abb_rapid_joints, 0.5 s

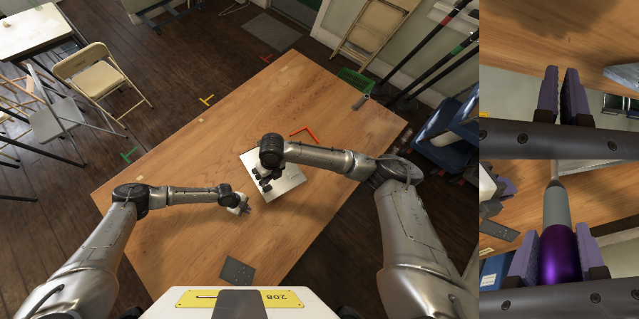R joints 60 33 -83 113 75 -100 51, 380 -117 275, -24 -12 -96, 48 -88 -1, 36. L joints 42 23 -101 92 74 -38 128, 270 -34 68, -29 -56 -78, 90 -44 -2, 7. Torso joints 520. Base. Head 0 69. Camera 216 0 883, 36 0 -93, 0 -100 0
T_ROB_R: MoveAbsJ [59.7,32.6,-83.2,112.8,74.7,-99.8,50.8], vmax, fine, tool0;
T_ROB_R: g_MoveTo 36.0;
T_ROB_L: MoveAbsJ [42.1,22.8,-101.3,92.5,74.3,-38.2,127.6], vmax, fine, tool0;
T_ROB_L: g_MoveTo 7.4;
Set_torso [519.6];
Set_base [0.0,0.0,0.0];
Set_head [0.1,68.8];

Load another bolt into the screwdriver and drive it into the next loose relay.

T_ROB_R: MoveAbsJ [60.8,31.6,-83.0,100.2,73.8,-97.5,39.5], vmax, fine, tool0;
T_ROB_R: g_MoveTo 0.1;
T_ROB_L: MoveAbsJ [26.7,22.0,-97.0,106.9,33.9,-61.7,159.2], vmax, fine, tool0;
T_ROB_L: g_MoveTo 8.7;
